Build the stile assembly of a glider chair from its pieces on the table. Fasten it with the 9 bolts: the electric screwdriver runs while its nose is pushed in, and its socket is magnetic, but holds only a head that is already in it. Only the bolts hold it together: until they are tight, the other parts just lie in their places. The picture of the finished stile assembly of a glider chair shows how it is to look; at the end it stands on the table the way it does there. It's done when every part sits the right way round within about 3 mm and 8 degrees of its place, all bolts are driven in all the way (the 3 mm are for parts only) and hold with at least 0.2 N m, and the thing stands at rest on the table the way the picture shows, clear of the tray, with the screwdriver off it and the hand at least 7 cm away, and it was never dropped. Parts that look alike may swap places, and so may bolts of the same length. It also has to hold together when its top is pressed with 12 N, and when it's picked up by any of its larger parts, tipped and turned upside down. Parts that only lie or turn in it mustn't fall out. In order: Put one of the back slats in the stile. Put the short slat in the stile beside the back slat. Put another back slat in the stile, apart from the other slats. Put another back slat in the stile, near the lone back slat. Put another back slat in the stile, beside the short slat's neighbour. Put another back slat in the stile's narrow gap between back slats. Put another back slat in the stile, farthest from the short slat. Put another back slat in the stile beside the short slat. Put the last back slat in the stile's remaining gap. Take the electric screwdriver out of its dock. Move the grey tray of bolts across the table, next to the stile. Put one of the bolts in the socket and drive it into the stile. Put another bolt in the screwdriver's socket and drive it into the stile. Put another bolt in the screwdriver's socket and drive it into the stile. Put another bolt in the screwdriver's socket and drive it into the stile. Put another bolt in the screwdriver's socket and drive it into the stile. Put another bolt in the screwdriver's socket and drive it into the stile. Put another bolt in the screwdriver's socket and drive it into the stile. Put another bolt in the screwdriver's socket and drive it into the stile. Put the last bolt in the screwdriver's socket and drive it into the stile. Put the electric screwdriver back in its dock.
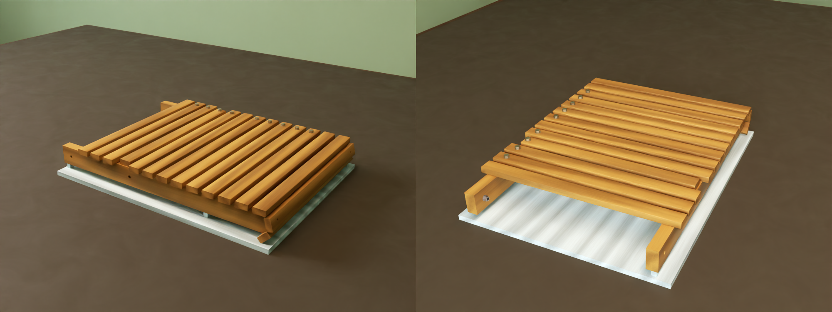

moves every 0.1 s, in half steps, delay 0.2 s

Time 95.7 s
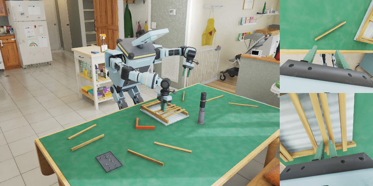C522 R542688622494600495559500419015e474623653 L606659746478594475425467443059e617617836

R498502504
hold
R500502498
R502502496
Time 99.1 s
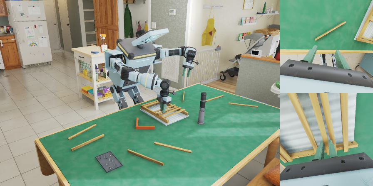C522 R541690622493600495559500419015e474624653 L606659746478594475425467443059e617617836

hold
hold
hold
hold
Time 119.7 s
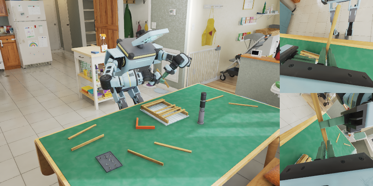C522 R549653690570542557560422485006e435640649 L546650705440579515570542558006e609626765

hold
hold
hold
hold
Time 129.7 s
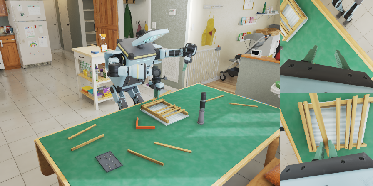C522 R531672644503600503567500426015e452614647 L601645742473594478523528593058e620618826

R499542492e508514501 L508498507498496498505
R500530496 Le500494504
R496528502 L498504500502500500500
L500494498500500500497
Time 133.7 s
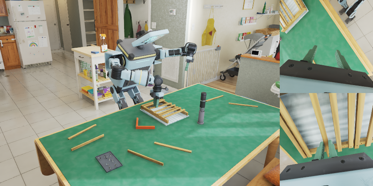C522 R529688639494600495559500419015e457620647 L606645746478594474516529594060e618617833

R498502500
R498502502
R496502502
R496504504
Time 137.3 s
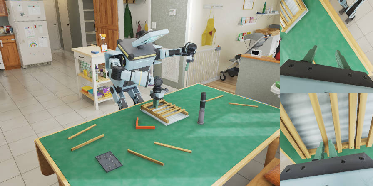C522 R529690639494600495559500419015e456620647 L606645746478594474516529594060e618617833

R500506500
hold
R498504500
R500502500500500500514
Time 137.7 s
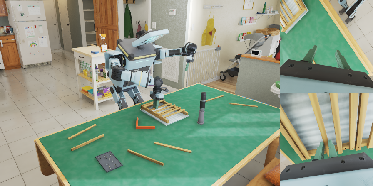C522 R529691639494600495559500419015e457621647 L606645746478594474516529594060e618617833

R500502498500500500505
R500500498
hold
hold
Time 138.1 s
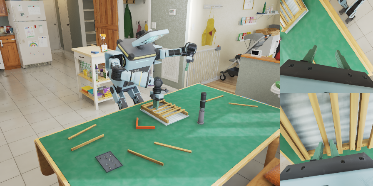C522 R529691639494600495559500419020e456621647 L606645745478594474516529594060e618617833

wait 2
R500496500
R500490502500500500503
R500480502
R500468502500500500508
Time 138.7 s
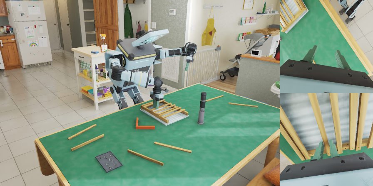C522 R529690639494600495559499419023e456621647 L606645745478594474516529594060e618617833

R500452500
R500440500500500500510
R498432500
R498432500500500502503
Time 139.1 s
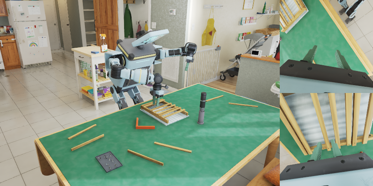C522 R529682639494600495559499419037e456618647 L606645745478594474516529594060e618617833

R500448498
R500468498
R500486498 L500500500
R500496500
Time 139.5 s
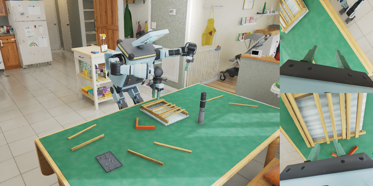C522 R528670639493600495559500419044e455612647 L606645746478594474516529594060e618617833

hold
hold
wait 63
B500501498
B500505487
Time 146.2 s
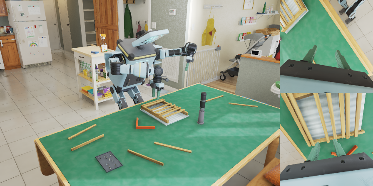C522 R528669639493600495559500419044e455611647 L606645746478594474516529594060e618617833

B500512470
B499518453
B499523443
B500524439
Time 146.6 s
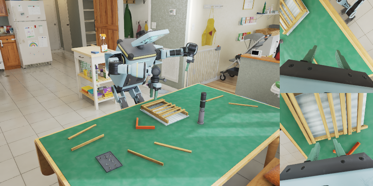C522 R520669638493600495552500415044e448611652 L606645738476594476523529593060e625617824

B500522443
B500518453
B499512470
B500505488
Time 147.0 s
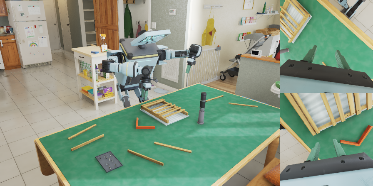C522 R504669639492600496539500408044e436611662 L604645725472594480537529588060e635617809

hold
hold
hold
hold
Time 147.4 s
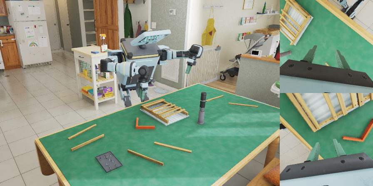C522 R501669639492600497535500406044e432611667 L604645721472594481540529587060e639617802

hold
hold
hold
hold
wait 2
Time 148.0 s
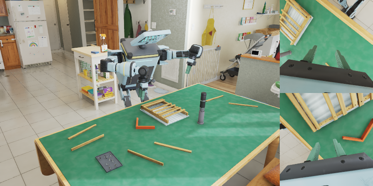C522 R501669639492600497535500406044e432611667 L604645721472594481540529587060e639617802

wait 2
L502500500500500500504
L508504501498502498500
L520510499496504494500
L538524499495506490500
L556536498493510485507
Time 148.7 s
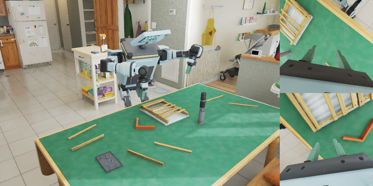C522 R501669639492600497535500406044e432611667 L605645722473594481541529586064e639617803

L570544499491514481500
L580548500490516477506
L584552500490516475500
L588552500490516475506
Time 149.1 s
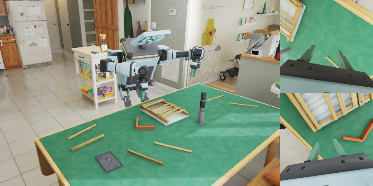C522 R501669639492600497535500406044e432611667 L618653721482596477552529580077e638619807

L590552501492516473500
L588550498492516473505
L587550494492516473500
L585550492494516473506
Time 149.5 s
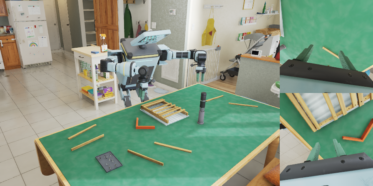C522 R501669639492600497535500406044e432611667 L639666721499596472568521570088e638622814

L585548494496516474500
L586546496496516474504
L578542500496514476500
L564536503496512478500
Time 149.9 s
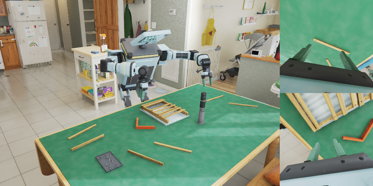C522 R501669639492600497535500406044e432611667 L655675721512594468578511561098e638623814

L546524501497508484500
L530514500499504490500
L514506499
L504504500500500498505
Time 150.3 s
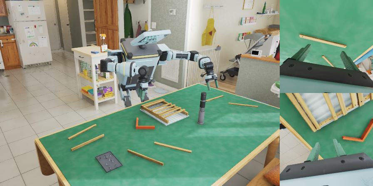C522 R501669639492600497535500406044e432611667 L669682721523591465584500554098e637625814

hold
L500500498500500500497
hold
hold
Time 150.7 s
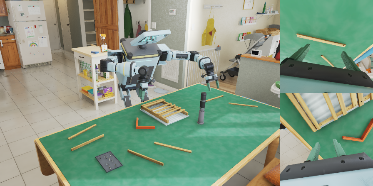C522 R501669639492600497535500406044e432611667 L669683721523591465584499554103e637625814

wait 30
L500500500500500500496
L500500500500494504500e500492498
L500502498499484508487
L500504494501466516500
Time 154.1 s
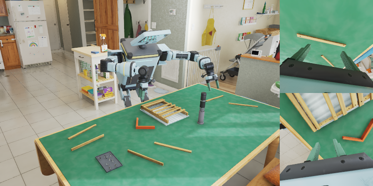C522 R501669639492600497535500406044e432611667 L669683721523591465584500555096e637625814

L499508490502450524486
L499506484504434530500
L499510482506422532486
L499512482508416531500e503506438
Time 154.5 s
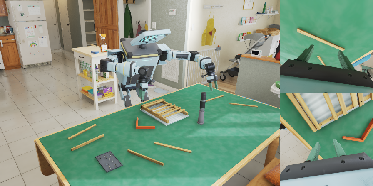C522 R501669639492600497535500406044e432611667 L669684719519594472563510577072e638626807

L499512482508414529487
L499508484510412525500
L499508484512414523492
L499518486513424519500
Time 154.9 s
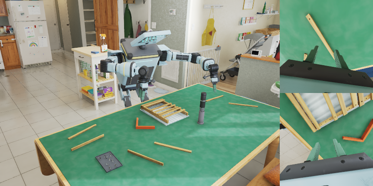C522 R500669639492600497535500407044e432612667 L669686716511598485511514598046e638627797

L499526486511438513500
L501532492510456507500
L500534496506476502500
L502530498502490500500
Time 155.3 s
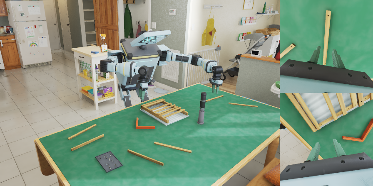C522 R501669639492600497535500406044e432612667 L669690712501600498452502588038e636630782

L502522500500498500503
L502512502
L500504500500500500495
hold
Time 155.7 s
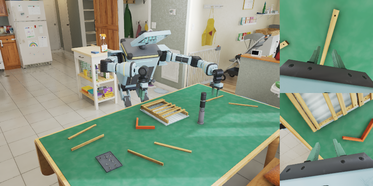C522 R501669639492600497535500406044e432612667 L669696712500600500445500584041e635632781

hold
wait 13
L500502500
L500506500
L500510500500502500500
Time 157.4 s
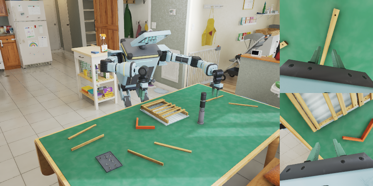C522 R501669639492600497535500406044e432612667 L669696712501600500445500584036e635632781

L500518498
L498524498
L498520500
L500512500
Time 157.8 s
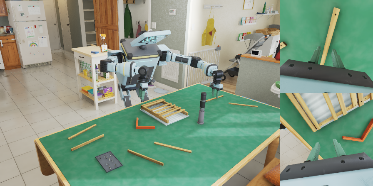C522 R501669639492600497535500406044e432612667 L669698712501600500446500584036e635633780

L502506500
L500504500
hold
hold
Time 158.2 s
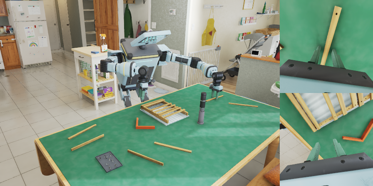C522 R501669639492600497535500406044e432612667 L669702712501600500446500584036e635634780

L502498502500500500464
hold
L500500500
hold
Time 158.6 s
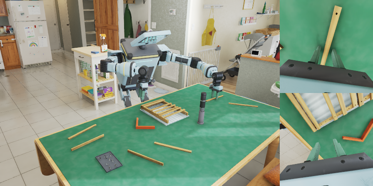C522 R501669639492600497535500406044e432612667 L669702712501600500446500584035e635634780

hold
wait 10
R502500502500498498500 L500496500
R506498506502496496497 L500486500
R511494513505492492507 L500470500
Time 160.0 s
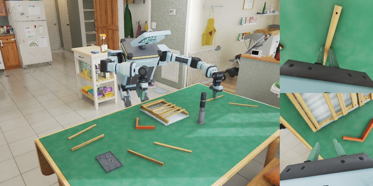C522 R501669639492600497536500407044e432612667 L669702712501600500446500584014e635634780

R517490519505486486497 L500456500
R524488528507482480500 L488446499498494506500
R531488536510476475495 L470444498495486514500
R537484541510472469500 L448452498494476524500
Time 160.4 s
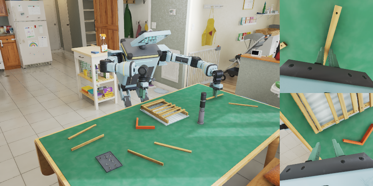C522 R503667643500600499543499410038e430613667 L669694712500600500446500584014e636631781

R537476543509470465496 L426460495491468535500
R539474545507468464500e474510504 L410466493491460545500e506496531
R541474547507468462496 L402470493492454552500
R543476549505468460500 L398472495498454556500
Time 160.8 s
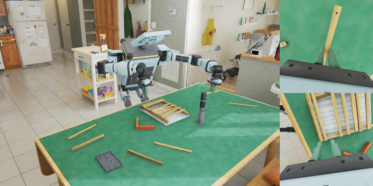C522 R511663652522597509560493420029e424616668 L656685711481598492431492572014e637630787

R543478549503470460495 L392472494502456558500
R543474547501470460500 L390466492504458558500
R541474547499472458496 L390464496508458561500
R541472547497474458500 L392464494511462563500
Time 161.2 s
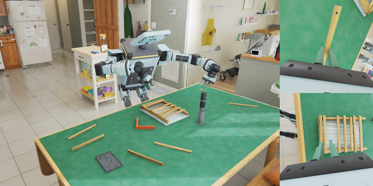C522 R520658662546587519573476436020e420621668 L634678709449583479420462546014e638631795

R539472549495474458496 L396464492513466563500
R539472547493476457500 L398464493517472565500
R539474545491480457500 L400462495519476566500e497510520
R539476545493482457500 L400462497521478568500
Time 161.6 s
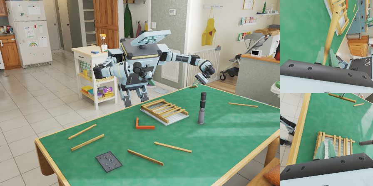C522 R529652673566570528573451452012e418628669 L611670708424557468436426521014e637634801

R537480541493484463497 L402462497523482566500
R537488537494486469500 L402462497525488568500
R538492531494490475500 L404462497525492568500
R538502527497494484500 L404462499525498566500
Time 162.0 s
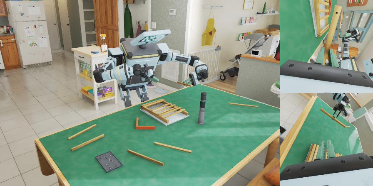C522 R537647682579551534561429465007e419635670 L589662707410521462478403500014e636638804

R537508521499498490500 L406460499525502566500e489542483
R535516519 L414462500523506564500
R535518517 L420468500520508558500
R535516515 L436474501517508547500
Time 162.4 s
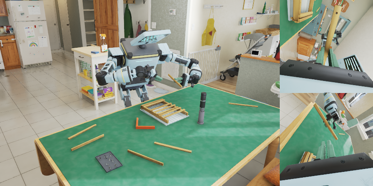C522 R545648687583543536554422468007e425640670 L569653706409482461527405481014e634648800

R533516514 L456484501512508533500
R527514512 L478492502505504518500
R523512510e520498497 L490496501502502506500
R516508507
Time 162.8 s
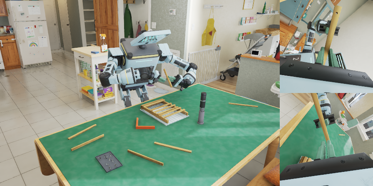C522 R552651690583543536554422468007e430641669 L557649706416460463551420470014e631655797

R510504503 L500500500
R506502500
hold
hold
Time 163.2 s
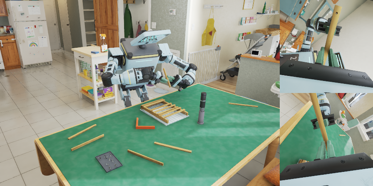C522 R555653692583543536554422468007e433641669 L556648707417458464553421469014e630656797

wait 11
R500502502
R500502504
R502502504
R504502502
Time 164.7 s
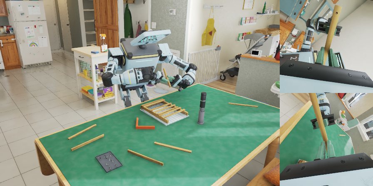C522 R556653692583543536554422468007e434641669 L556648707417458464553421469014e630656797

R506502502
R506502502
R506502502
R504502502
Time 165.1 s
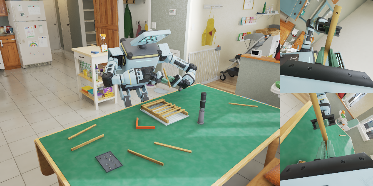C522 R556654693583543536554422468007e434641669 L556648707417458464553421469014e630656797

R504504502
hold
R502502500
R502500500
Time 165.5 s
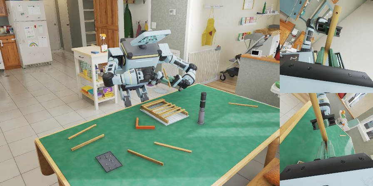C522 R558654693583543536554422468007e436641669 L556648707417458464553421469014e630656797

R504500502
hold
R502500502
R502500502
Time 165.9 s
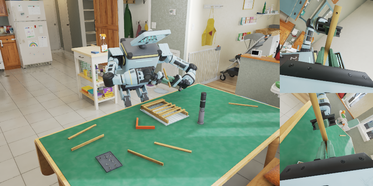C522 R558654694583543536554422468007e436641669 L556648707417458464553421469014e630656797

R500500500
hold
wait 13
R498498500500498500518
hold
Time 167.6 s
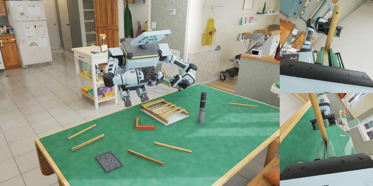C522 R558654694583543536554422468007e436641669 L556648707417458464553421469014e630656797

hold
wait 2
R502502500
R504502500
R504502502
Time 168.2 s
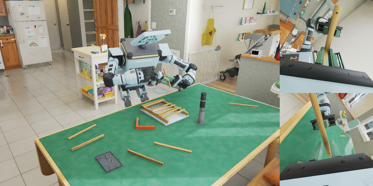C522 R558654694583543537554422469025e436641669 L556648707417458464553421469014e630656797

R504502502
hold
hold
hold
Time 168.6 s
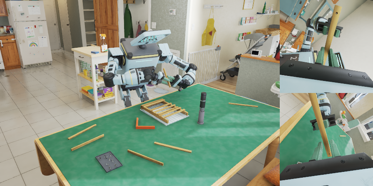C522 R559655694583543537554422469025e437642669 L556648707417458464553421469014e630656797

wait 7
R500500500500500500475
hold
hold
hold
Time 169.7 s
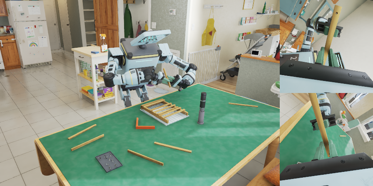C522 R559655694583543537554422469015e437642669 L556648707417458464553421469014e630656797

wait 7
L500500500500500500521
hold
L500500500
hold
